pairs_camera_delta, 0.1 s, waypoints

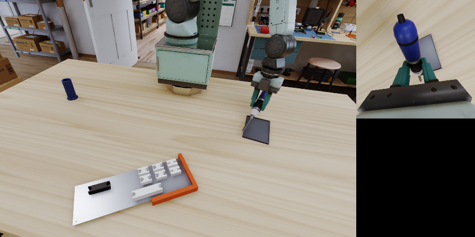R 317 -53 738, -9 83 55, 79 39 -47, 32. Camera 1247, 3 -79 -61

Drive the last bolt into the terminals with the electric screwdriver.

position x=-60 y=+0 z=-26 rotation rx=+5.1 ry=-7.1 rz=-9.5 grip=-32
